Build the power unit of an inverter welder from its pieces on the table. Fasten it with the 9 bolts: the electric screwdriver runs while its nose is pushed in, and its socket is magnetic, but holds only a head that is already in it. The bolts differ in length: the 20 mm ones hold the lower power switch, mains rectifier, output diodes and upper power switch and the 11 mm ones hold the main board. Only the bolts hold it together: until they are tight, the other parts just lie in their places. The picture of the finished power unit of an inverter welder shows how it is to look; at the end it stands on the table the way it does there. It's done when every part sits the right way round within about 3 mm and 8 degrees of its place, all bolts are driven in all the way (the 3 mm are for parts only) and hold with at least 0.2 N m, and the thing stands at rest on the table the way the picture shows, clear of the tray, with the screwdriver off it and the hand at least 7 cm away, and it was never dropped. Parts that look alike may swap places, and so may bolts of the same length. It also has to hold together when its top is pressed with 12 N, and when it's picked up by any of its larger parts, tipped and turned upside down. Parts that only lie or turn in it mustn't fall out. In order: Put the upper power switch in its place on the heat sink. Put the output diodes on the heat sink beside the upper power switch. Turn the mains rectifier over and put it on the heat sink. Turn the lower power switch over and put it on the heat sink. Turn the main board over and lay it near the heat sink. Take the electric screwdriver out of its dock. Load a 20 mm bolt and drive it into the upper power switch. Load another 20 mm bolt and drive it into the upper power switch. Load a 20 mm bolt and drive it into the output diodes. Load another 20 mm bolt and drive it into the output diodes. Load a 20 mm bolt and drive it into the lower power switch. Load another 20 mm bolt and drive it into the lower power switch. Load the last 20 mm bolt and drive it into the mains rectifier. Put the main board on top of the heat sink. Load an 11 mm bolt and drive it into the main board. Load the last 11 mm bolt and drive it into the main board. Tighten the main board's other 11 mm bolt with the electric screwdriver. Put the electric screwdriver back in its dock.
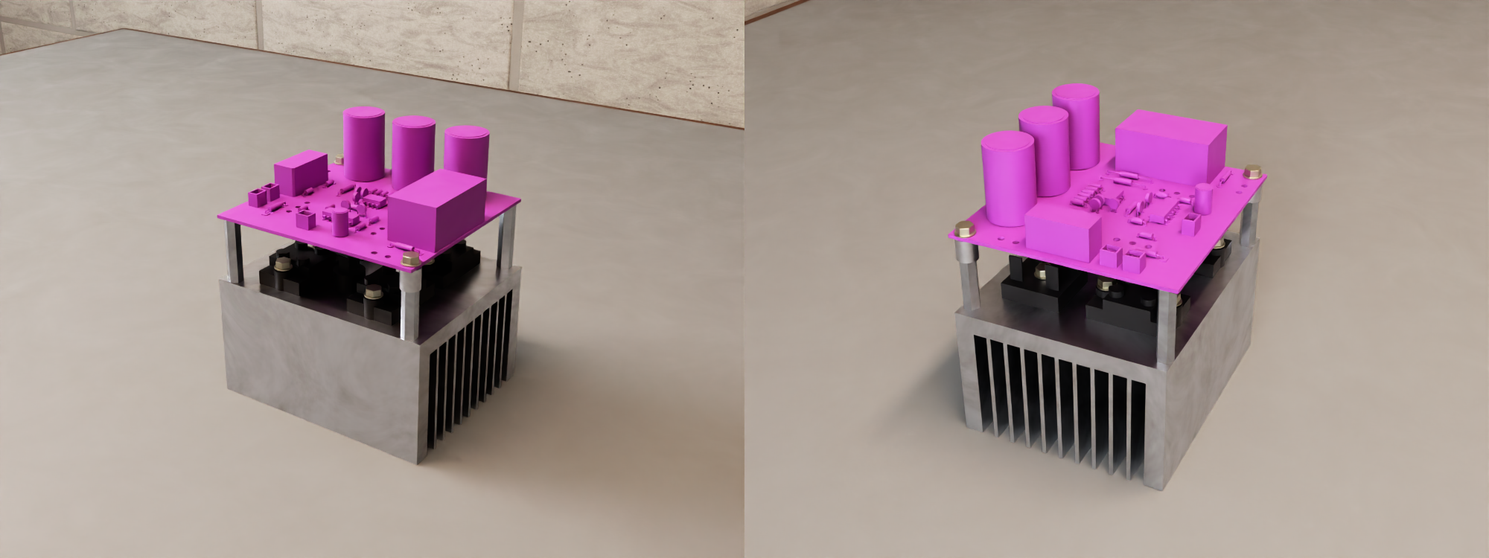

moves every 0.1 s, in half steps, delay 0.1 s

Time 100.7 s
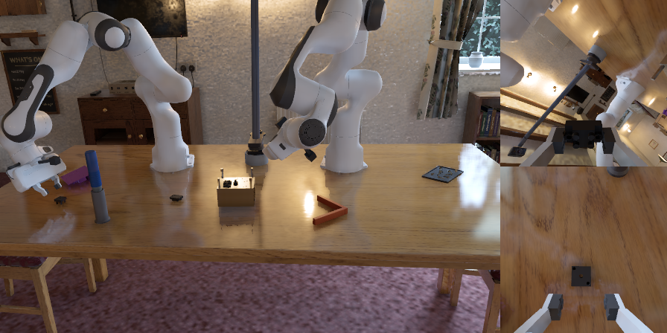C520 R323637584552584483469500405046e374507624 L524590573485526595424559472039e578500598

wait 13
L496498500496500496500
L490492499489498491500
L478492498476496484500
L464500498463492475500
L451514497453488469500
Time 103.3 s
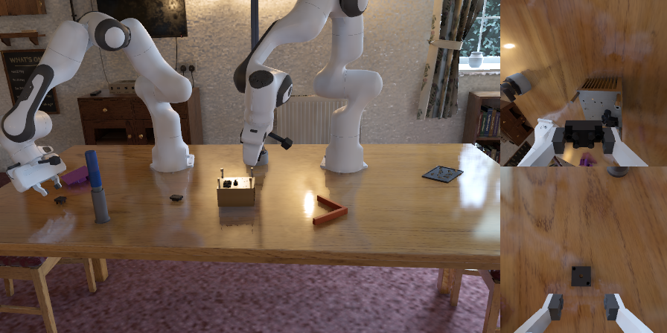C520 R323637584552584483469500405046e374507624 L498611570496595532478531407039e568491620

L457548496457480490500
L468536497465484493500
L478524498476488496500
L486516499486494499500
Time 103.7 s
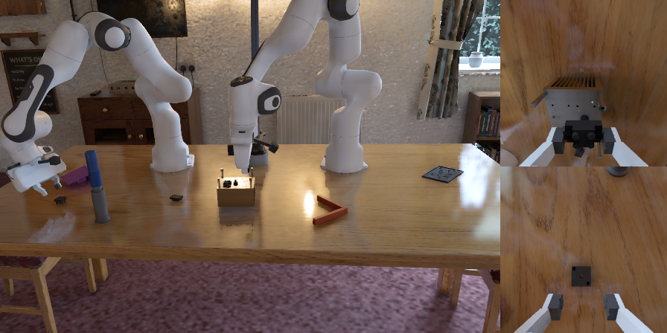C520 R323637584552584483469500405046e374507624 L489620569501600503493503400039e562493618

hold
hold
hold
hold
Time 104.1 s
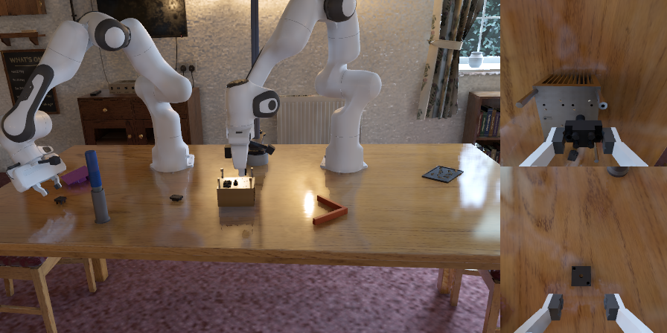C520 R323637584552584483469500405046e374507624 L488621569501600499495500400039e561494618

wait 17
L500504500
L500518502
L502532502
L502540502500502500500
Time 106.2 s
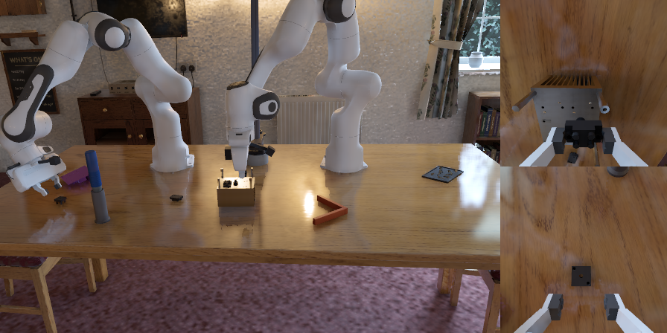C520 R323637584552584483469500405046e374507624 L488625569501600500495500400039e560495616

L500536500
L500526502
L500516500
L500510500
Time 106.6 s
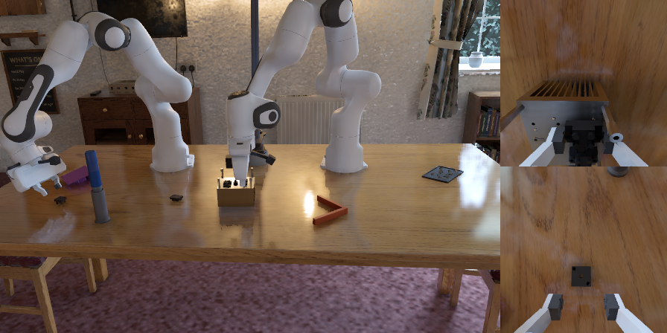C520 R323637584552584483469500405046e374507624 L488630569501600499494500400039e557498613

L500506500
L500504500
L500504500
hold
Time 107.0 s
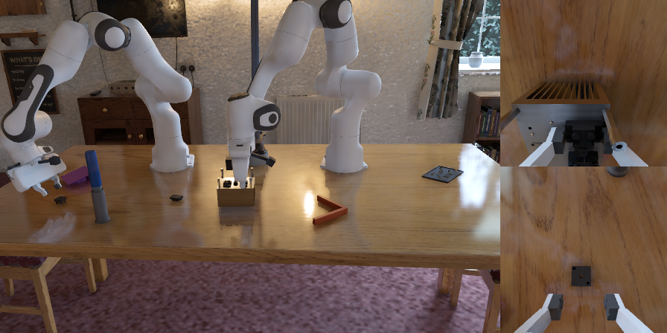C520 R323637584552584483469500405046e374507624 L488631569501600500494500400039e557498613

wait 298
R504506500 L500502500500500500514
R514518499 L500502500500500500507
R522530496
R526534495
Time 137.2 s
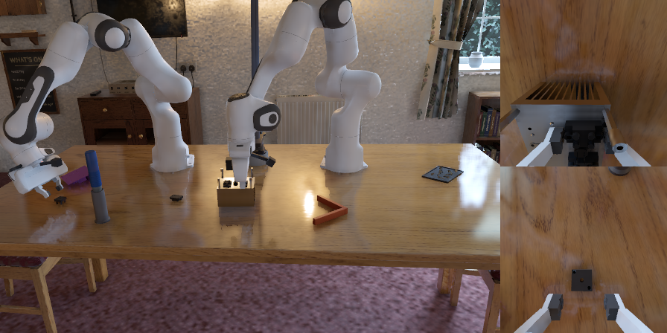C520 R326641584552584483469500405046e374509622 L488631569501600500494500400053e557498613

R524532496 L500494502
R516522498 L500478498
R508512497 L504454498
R504506498 L512428495500496500500
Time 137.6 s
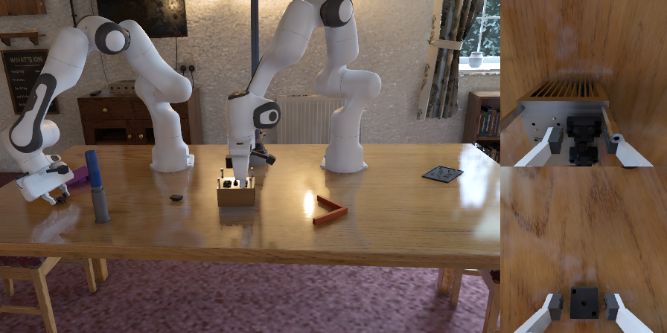C520 R329646583552584483469500405046e374510621 L489627570501600500494500400046e559496615

R504506498500500500460 L533424487500488500500
R502502500500500500460 L564438478500480500500
R500500500500500500460 L590460471500474500500
R498498500500500500465 L601476464500472500500
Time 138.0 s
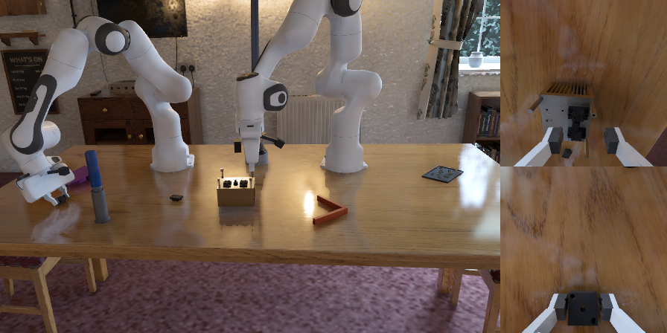C520 R330646583552584483469500405028e374511620 L501614565500600499507499400046e569489625

R500500500 L605488463502472500500
R500500500 L607492463502472500500
L605494465500472500500
L605494465500472498500
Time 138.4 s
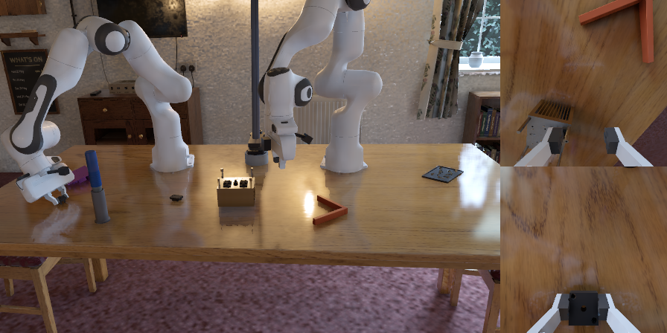C520 R330646583552584483469500405028e373511620 L526612557500600500530500405046e577486630

R500494500 L605496463500472498500
R500482502500500504500 L605494463500472498500
R502476502503500512500 L605494465500472500500
R506480503506500521500 L605494463500474500500
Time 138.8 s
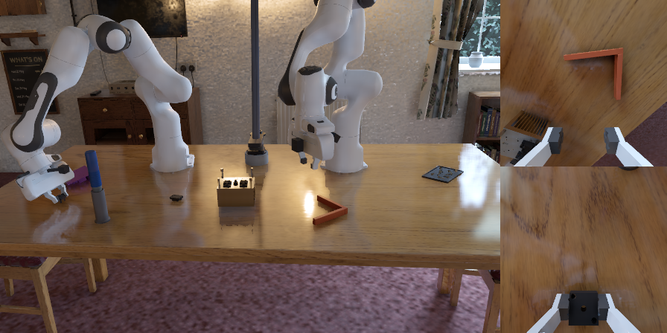C520 R330643583549586483468500405028e376508622 L545611550500600500546500411046e582485632

R509492507511500529500e546474501 L605498465500474498500
R509498509512500535500 L607498465500472498500
R511502507514500537500 L605496463500472498500
R509502507514500537500 L605494463500472500500
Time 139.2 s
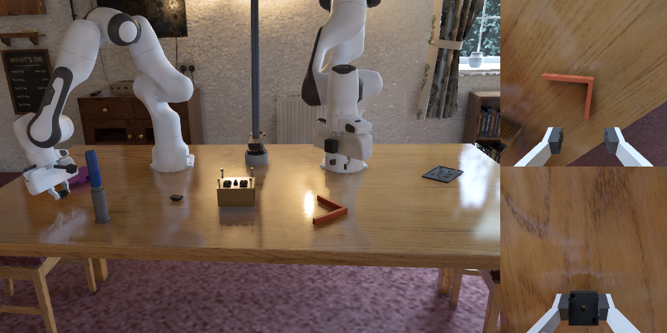C520 R331642585528595490468500405028e385503622 L568610543500600500563500423046e586485631

R511504509514498537500 L605494465500472500500
R509504509514498539500 L605494467500472498500
R509504509514500539500 L606494471500472498500
R509504509514500537500 L608494479500470498500
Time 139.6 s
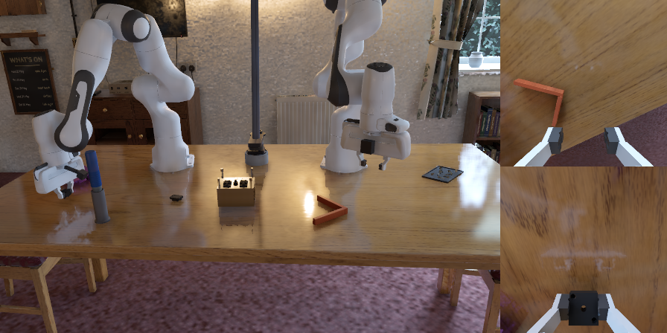C520 R333642587502600500468500405028e394502620 L590609536500600500578500437046e590485628

R509504509512500537500 L610494491500468498500
R511504509512500539500 L609494505500466500500
R511502509514500539500 L604494520500466500500
R509502509514498539500 L602496534500466498500
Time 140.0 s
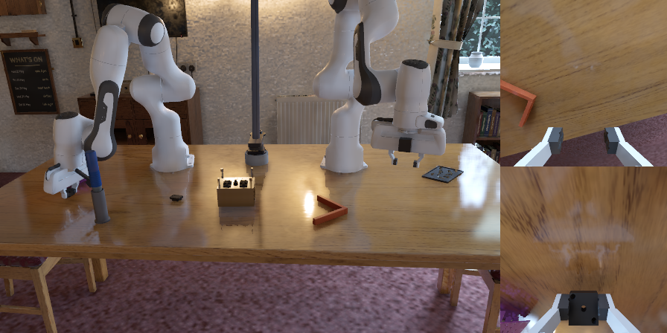C520 R335643589476597508468500405028e407506613 L613607537499600500591501458046e594485628

R507502509514498537500 L595496549500466498500
R509500509514500539500 L591494563500466500500
R509500509514500539500e639588466 L582494574500470500500
R509500507512498539500 L573494585502472498500
